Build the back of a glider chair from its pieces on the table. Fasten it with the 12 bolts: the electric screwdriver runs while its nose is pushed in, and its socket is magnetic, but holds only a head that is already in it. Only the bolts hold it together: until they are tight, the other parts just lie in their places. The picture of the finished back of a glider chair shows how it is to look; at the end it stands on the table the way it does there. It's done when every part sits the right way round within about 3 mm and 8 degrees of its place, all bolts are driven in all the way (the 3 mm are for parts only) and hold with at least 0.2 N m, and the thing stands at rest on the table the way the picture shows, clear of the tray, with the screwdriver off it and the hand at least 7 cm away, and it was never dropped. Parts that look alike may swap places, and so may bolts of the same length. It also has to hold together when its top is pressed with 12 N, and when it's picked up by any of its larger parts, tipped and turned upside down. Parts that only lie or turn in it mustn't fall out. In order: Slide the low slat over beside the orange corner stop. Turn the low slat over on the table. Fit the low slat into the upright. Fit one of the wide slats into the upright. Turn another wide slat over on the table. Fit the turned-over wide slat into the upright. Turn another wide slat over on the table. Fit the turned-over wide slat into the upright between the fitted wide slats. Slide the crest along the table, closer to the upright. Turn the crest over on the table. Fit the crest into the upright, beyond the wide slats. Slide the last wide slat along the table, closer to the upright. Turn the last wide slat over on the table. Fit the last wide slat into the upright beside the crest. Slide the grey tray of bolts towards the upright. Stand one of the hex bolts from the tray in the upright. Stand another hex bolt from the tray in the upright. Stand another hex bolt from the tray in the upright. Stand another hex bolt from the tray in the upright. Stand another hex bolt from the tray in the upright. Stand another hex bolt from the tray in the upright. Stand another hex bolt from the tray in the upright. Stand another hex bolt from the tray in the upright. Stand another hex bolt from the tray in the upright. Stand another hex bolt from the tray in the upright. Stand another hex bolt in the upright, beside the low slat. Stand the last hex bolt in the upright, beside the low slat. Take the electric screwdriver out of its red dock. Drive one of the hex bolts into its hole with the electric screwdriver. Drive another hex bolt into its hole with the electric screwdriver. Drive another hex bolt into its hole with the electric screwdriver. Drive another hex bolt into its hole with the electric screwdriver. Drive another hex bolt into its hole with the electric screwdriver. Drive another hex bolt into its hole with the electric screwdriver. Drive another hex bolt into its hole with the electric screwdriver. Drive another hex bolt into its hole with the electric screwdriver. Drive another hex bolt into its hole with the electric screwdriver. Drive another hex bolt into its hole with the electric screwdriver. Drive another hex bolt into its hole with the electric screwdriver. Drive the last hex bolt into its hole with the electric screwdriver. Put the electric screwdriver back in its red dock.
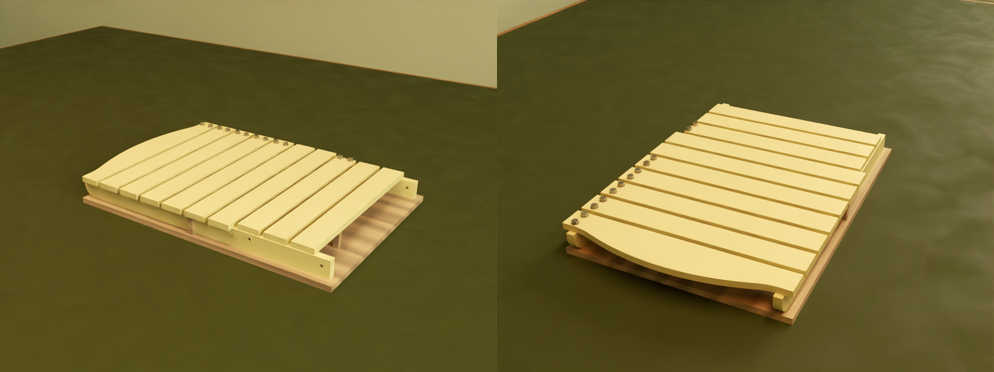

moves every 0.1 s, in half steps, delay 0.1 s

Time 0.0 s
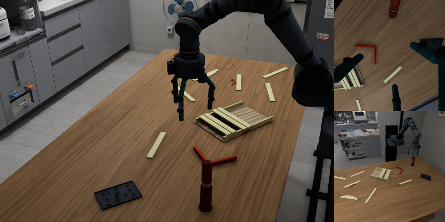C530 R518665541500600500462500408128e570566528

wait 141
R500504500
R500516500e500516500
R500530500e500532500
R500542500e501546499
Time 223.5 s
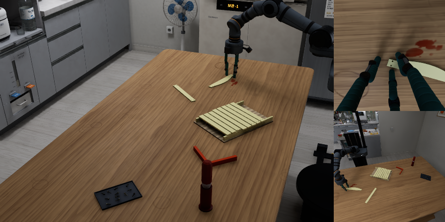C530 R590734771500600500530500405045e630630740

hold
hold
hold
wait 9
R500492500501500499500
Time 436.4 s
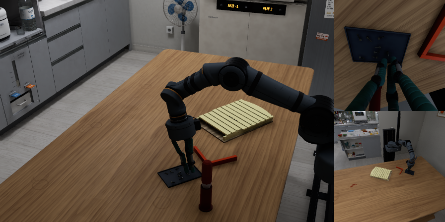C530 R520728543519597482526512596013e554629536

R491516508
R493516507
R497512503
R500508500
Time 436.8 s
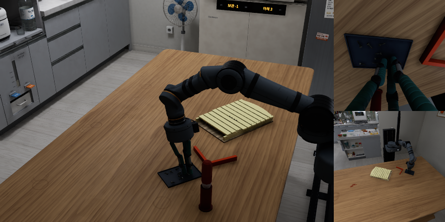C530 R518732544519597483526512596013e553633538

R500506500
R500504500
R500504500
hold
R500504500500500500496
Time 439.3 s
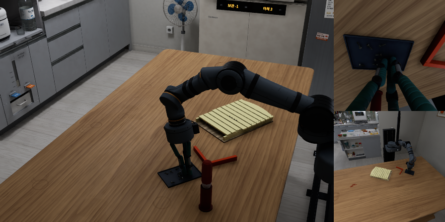C530 R518733544518597483525512596010e553633538

R503484503
R507472507
R514460517e518476502
R523452530501502501500
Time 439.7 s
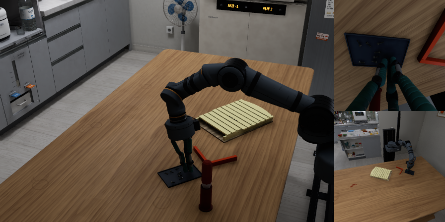C530 R519729545518597483526512596010e554631538

R534454548503504503500
R546462561506504503500
R555478572506504503500
R557490575506504503500
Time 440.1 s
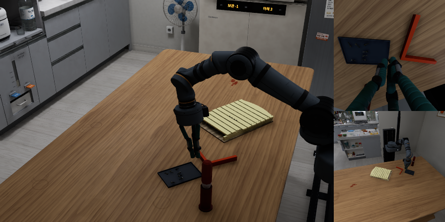C530 R527720556515598485528510595010e561622541

R557498578506506503500
R557502578507506504500
R559504579507506504500
R556502579507506504500
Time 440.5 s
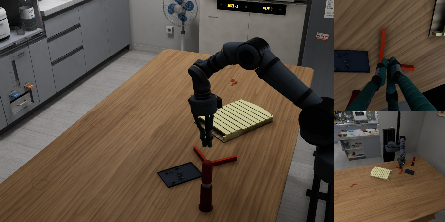C530 R540719573510599489531508595010e570617548

R556502579506506503500
R557504581506504503500
R557504581507504504500
R557502581507506504500
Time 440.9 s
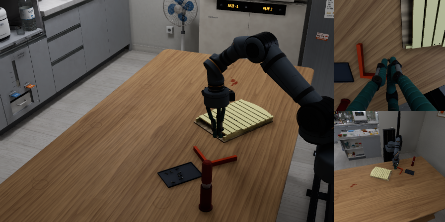C530 R552720591506599492535505594010e578615557

R557500581507506504500
R557500581507506504500
R559502579507506504500
R560504578507504504500
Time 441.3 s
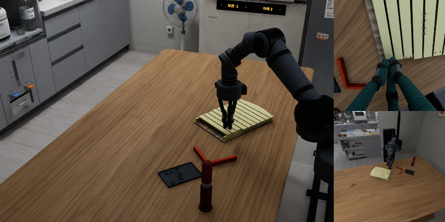C530 R565720608502600497539502592010e586614566

R555506572506504503500e534514536
R544508563506504503500
R528510545504504502500
R518506527504502502500
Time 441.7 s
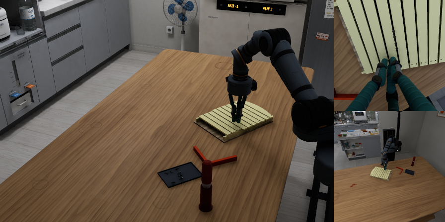C530 R575722623500600500542500591010e593617575

R508506512
hold
hold
hold
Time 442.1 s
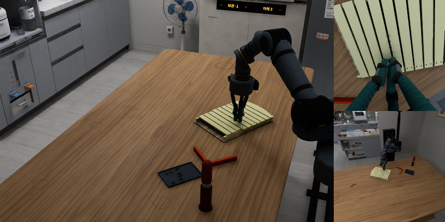C530 R577723625499600501542499591010e595618577

hold
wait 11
R503500500
R504502502
R507504504
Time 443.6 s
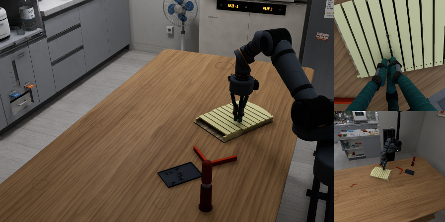C530 R577723625499600502542499591010e595617577

R508506506
R508506506
R507506504
R506508503
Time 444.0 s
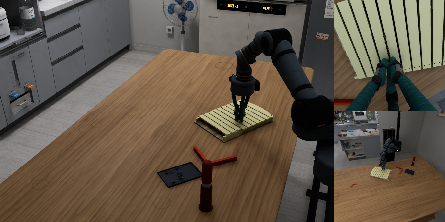C530 R579724626499600502542499591010e595618578

R501508501
R500508500
R500506500
R500504500
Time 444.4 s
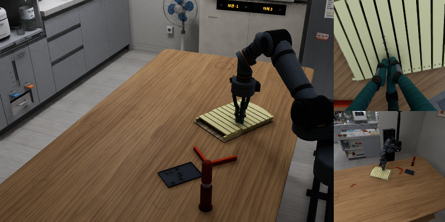C530 R579726626499600502542499591010e596619579

R500504500
hold
R500500500501500501505
R500500500500500500504
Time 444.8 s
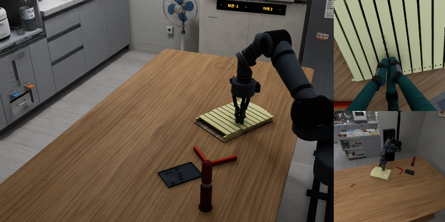C530 R579726626499600502542499591010e595619579

hold
hold
hold
hold
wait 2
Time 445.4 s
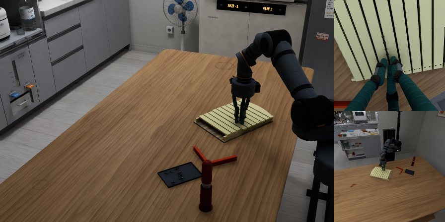C530 R579726626499600502542499591014e595619579

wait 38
R500498500
R500494500
R500486497
R495480491500498500500
R481478474499492499500
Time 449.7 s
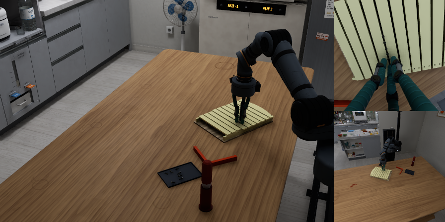C530 R579725626499600502542499591014e596618578

R467478457497486497500
R451486436496480496500
R441492426496476496500
R436496418495474494500
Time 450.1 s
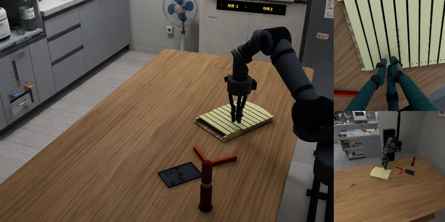C530 R573720618501600500533500594014e592615572

R437496416495474494500
R437498416495474494500
R437500416495474494500
R437502413495474494500
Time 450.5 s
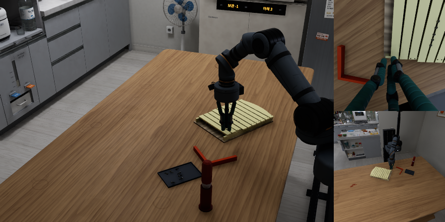C530 R559720600505600497514502599014e584613561

R437504413495472494500
R439502415496472496500
R440498416496474496500
R440498419497474494500
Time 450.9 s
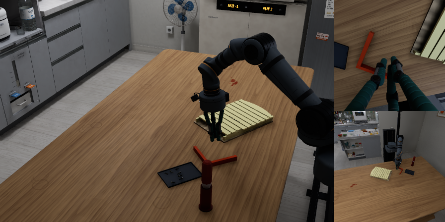C530 R545720581510599496494505600014e574614551

R439500418496474493500
R439500418496474493500
R437498419497474494500
R440498416497474494500
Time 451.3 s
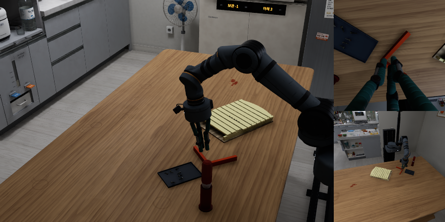C530 R532720563517599496475508596014e565617541

R441498418497474494500
R441500421499474496500
R441506426499474496500
R448518433499478496500
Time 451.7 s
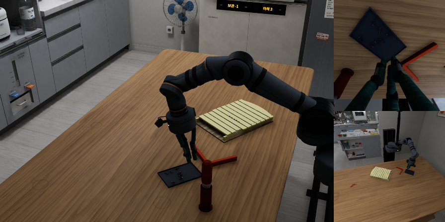C530 R519719545522598499457510589014e555624531

R455530444499482496500
R469532461500486497500
R481526477499492499500
R490514490499496501500
